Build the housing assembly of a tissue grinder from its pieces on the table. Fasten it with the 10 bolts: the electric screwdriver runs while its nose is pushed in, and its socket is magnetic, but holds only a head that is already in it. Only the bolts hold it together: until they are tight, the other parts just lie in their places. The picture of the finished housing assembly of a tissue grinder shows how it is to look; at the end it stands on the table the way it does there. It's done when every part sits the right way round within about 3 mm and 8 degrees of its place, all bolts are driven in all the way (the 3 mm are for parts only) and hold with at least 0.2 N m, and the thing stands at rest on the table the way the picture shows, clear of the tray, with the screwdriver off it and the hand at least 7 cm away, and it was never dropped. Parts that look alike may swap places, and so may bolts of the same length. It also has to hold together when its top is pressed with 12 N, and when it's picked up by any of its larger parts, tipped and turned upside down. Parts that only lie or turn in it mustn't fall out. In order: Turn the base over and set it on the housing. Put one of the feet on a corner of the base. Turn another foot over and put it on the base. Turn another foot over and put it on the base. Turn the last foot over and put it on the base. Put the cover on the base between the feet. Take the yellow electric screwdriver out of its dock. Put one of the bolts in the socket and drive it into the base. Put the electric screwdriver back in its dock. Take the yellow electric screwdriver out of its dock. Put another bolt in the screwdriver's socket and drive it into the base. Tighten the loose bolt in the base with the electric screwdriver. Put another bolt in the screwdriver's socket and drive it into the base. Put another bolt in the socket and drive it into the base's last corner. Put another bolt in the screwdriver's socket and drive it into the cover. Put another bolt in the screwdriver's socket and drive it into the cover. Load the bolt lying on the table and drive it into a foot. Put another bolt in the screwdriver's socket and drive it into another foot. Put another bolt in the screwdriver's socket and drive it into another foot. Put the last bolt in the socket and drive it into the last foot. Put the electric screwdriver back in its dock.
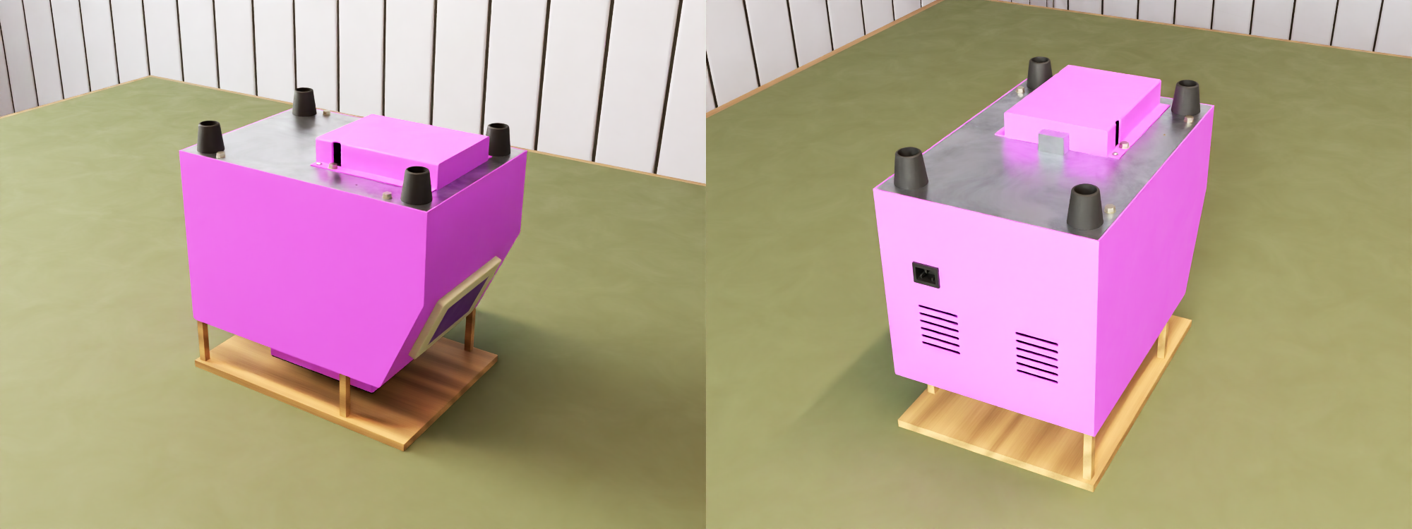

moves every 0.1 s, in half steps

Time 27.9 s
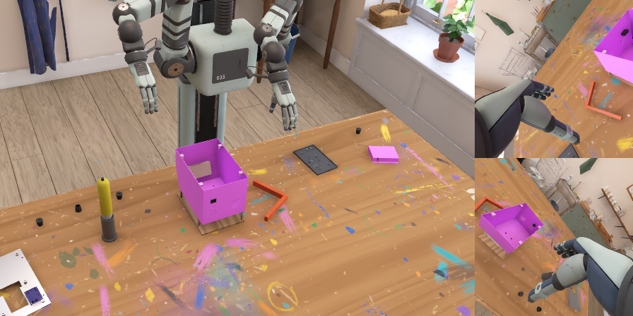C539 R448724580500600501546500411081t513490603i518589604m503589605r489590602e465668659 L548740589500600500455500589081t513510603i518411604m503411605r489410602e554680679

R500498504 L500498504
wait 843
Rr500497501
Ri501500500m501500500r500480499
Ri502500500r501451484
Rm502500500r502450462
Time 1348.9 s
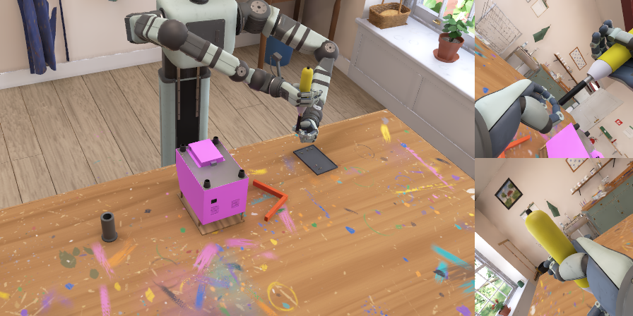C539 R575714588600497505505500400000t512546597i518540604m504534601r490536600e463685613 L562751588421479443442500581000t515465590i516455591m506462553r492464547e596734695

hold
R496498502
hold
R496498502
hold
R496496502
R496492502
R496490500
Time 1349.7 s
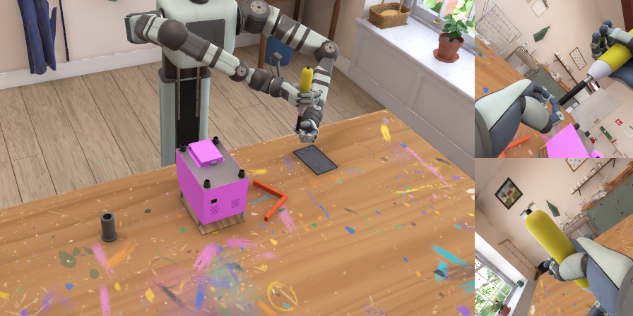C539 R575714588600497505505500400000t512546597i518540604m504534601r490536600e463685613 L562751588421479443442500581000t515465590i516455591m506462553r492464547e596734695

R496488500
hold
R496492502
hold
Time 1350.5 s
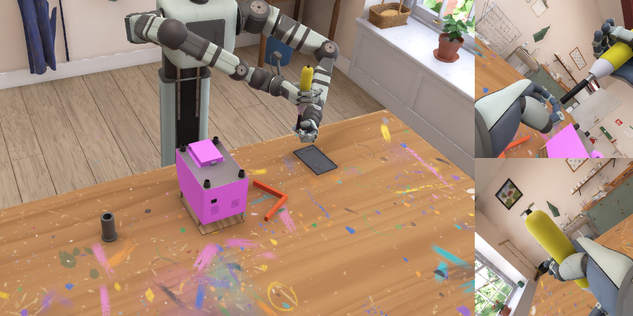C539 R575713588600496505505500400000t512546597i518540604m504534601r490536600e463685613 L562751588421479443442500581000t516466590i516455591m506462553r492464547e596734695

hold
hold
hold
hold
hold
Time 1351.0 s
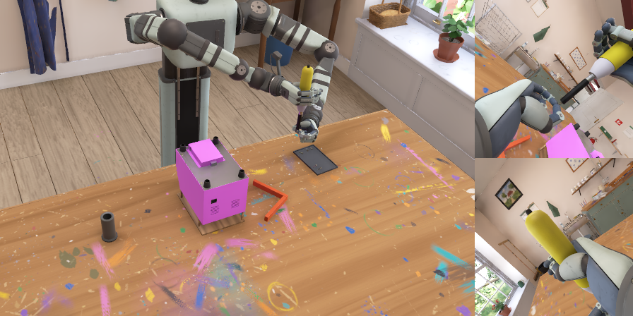C539 R575713588600496505505500400000t512546597i518540604m504534601r490536600e463685613 L562751588421479443442500581000t516466590i516455591m506462553r492464547e596734695

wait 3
Li501505497
hold
Lt499495497
hold
hold
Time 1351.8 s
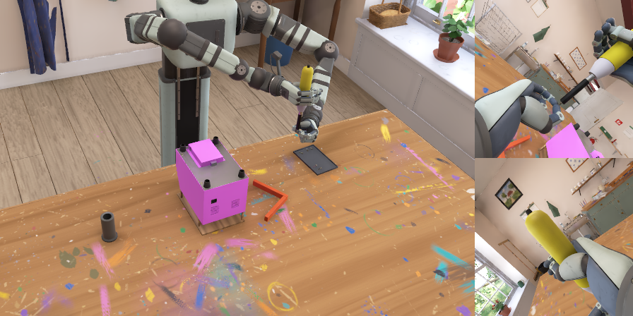C539 R575713588600496505505500400000t512546597i518540604m504534601r490536600e463685613 L562751588421479443442500581000t515466590i516455591m506462553r492464547e596734695

hold
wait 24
L498500502t500497498i500503498
Lt500499500i500501500
Lt500501500i500499500
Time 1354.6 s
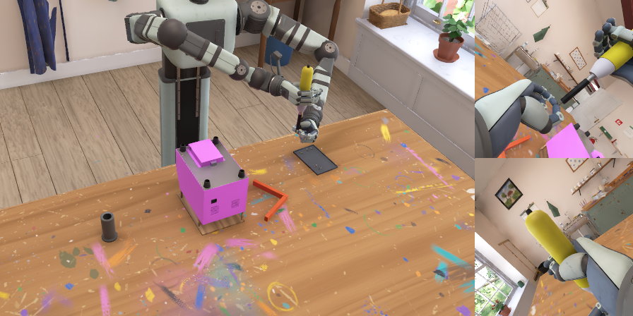C539 R575713588600496505505500400000t512546597i518540604m504534601r490536600e463685613 L562751588421479443442500581000t515466590i516455591m506462553r492464547e596734695

hold
Lt500502500i500498500
Lt500505500i499495500m500501504r500501504
Lt500507500i499494500m500500505
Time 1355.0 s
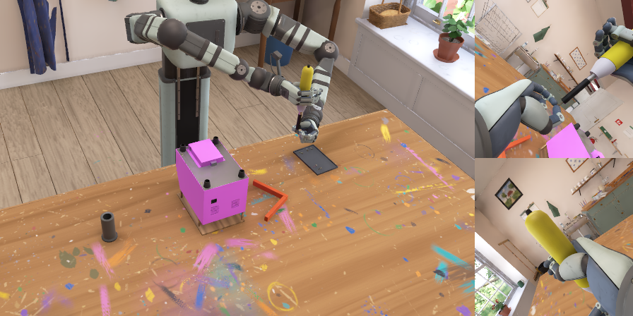C539 R575713588600497505505500400000t512546597i518540604m504534601r490536600e462685613 L562751588421479443442500581000t515468590i516452591m506463554r492465548e596734695

Lm500500505r500501505
Lm500500505r500501504
Lm500500504r500501504
Li500499500m500500503
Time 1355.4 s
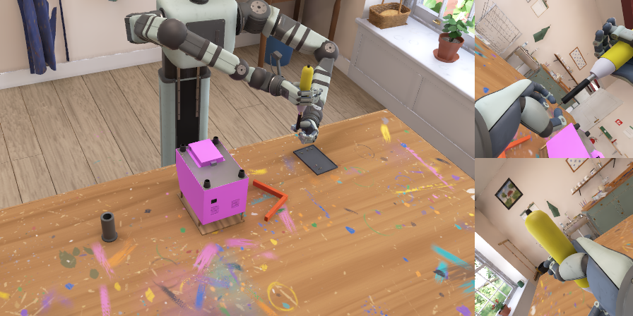C539 R575713588600497505505500400000t512546597i518540604m504534601r490536600e462685613 L562751588421479443442500581005t515473590i515448591m506463560r492466554e596734695

hold
hold
Lm500500501
L500498504
L509500511
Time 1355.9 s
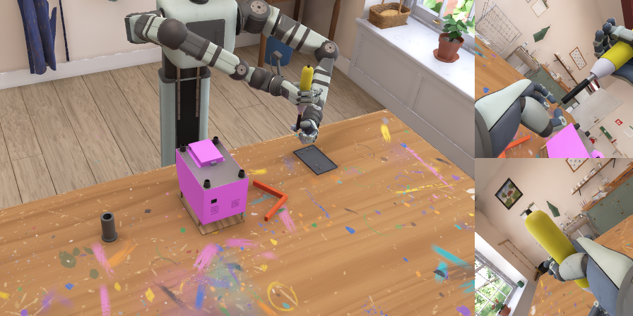C539 R575713588600497505505500400000t512546597i518540604m504534601r490536600e462685613 L562751588421479443442500581006t515474590i515447591m506463562r492466555e596734695

L516504516
L516504516
L511502513
hold
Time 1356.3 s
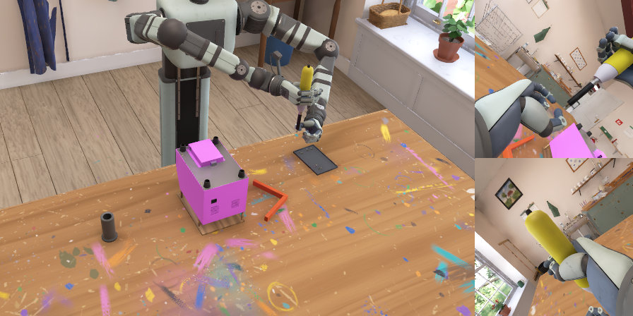C539 R575713588600497505505500400000t512546597i518540604m504534601r490536600e462685613 L566752591421479443442500581006t515474590i515447591m506463562r492466555e597734698

L498498502
hold
hold
hold
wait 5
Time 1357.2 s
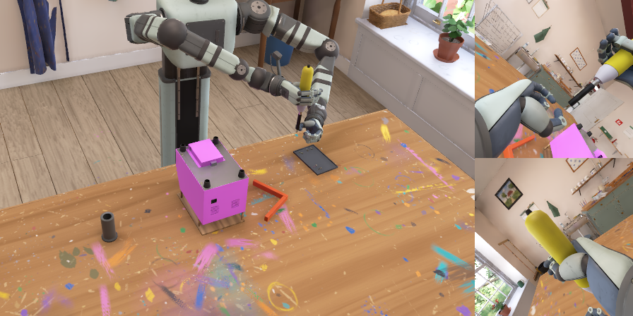C539 R575713588600497505505500400000t512546597i518540604m504534601r490536600e462685613 L566753591421479443442500581006t515474590i515447591m506463562r492466555e597734698

hold
hold
hold
hold
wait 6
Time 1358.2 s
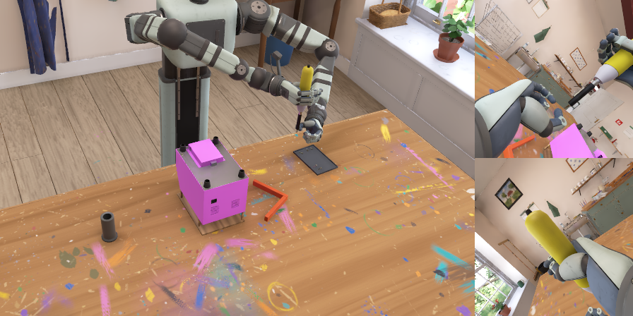C539 R575713588600497505505500400000t512546597i518540604m504534601r490536600e462685613 L566753591421479443442500581006t515474590i515447591m506463562r492466555e597734698

hold
hold
hold
hold
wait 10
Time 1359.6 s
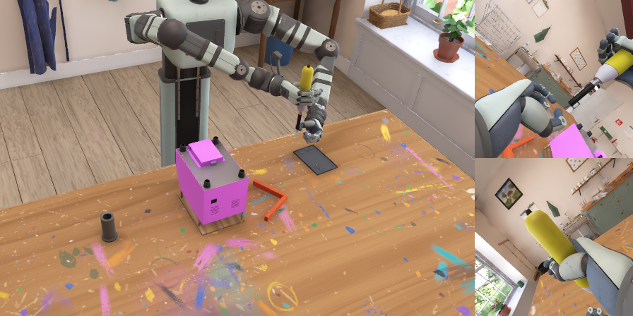C539 R575713588600497505505500400000t512546597i518540604m504534601r490536600e462685613 L566753591421479443442500581006t515474590i515447591m506463562r492466555e597734698

hold
hold
hold
hold
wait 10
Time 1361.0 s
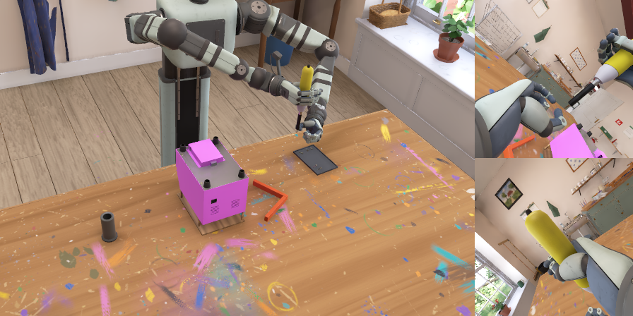C539 R575713588600497505505500400000t512546597i518540604m504534601r490536600e462685613 L566753591421479443442500581006t515474590i515447591m506463562r492466555e597734698

hold
hold
hold
hold
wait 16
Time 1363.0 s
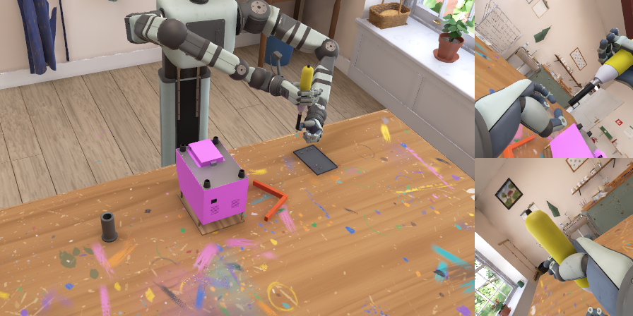C539 R575713588600497505505500400000t512546597i518540604m504534601r490536600e462685613 L566753591421479443442500581006t515474590i515447591m506463562r492466555e597734698

hold
hold
hold
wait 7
R490496501
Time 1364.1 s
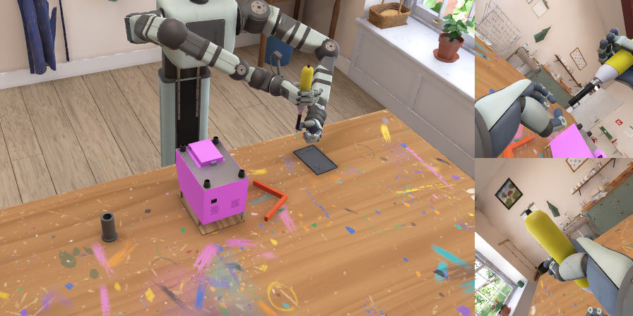C539 R575713588600497505505500400000t512546597i518540604m504534601r490536600e462685613 L566753591421479443442500581006t515474590i515447591m506463562r492466555e597734698

R480496498500498500500
R459498496500496500500
R441498492500496498500
R424498488502494498500 L494496503
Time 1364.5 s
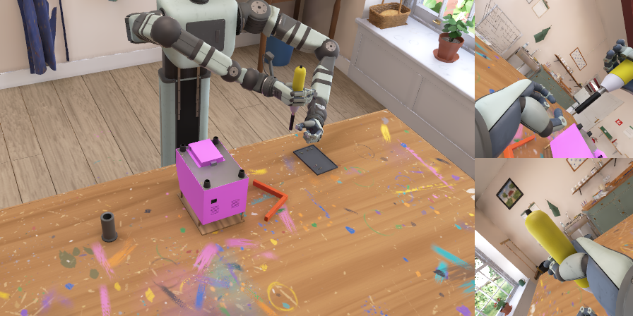C539 R567713587600496507507500400000t512546597i518540604m504534601r490536600e457682611 L567753591421479443442500581006t515474590i515447591m506463562r492466555e597734698

R416498487500492498500 L492494501
R410498486500490498500 L484486500502502496500e500498502
R410498486500490500500e430494485 L472476497505504493500
R410498486500492498500 L457464493507504489500
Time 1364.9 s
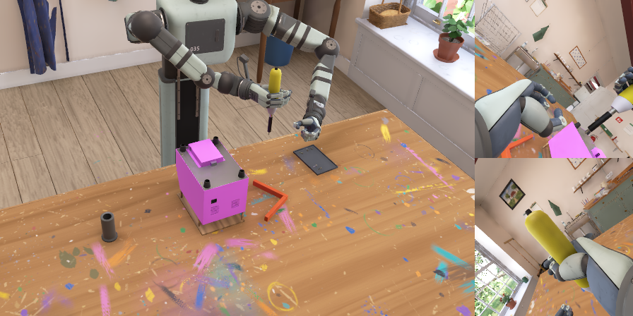C539 R549713584599494513513501401000t512546597i518540604m504534601r490536600e442678608 L563750590419482444443500582006t515474590i515447591m506463562r492466555e598732699

R408498486500492498500 L441452490509506487500
R408498486500490498500 L430444489510508485500
R410498486502490498500 L428442490510508483500
R410500486502490498500 L426440488510508481500
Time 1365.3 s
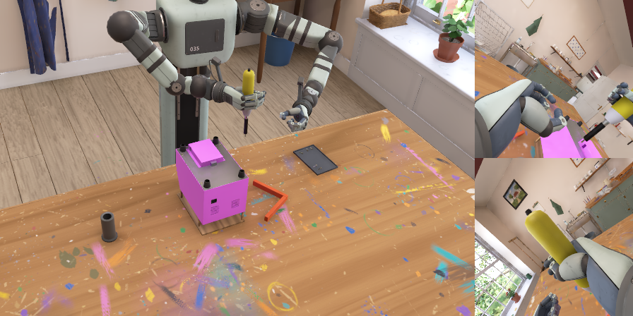C539 R530713580598492519519501402000t512546597i518540604m504534601r490536600e425679607 L550740587415495447447500585006t515474590i515447591m506463562r492466555e599724697

R410500486500490498500 L426440488510508481500
R408502486500492500500 L426440488510508483500
R408502486500492500500 L428442488510508483500
R410498488500490498500 L426440488510510481500e487458455
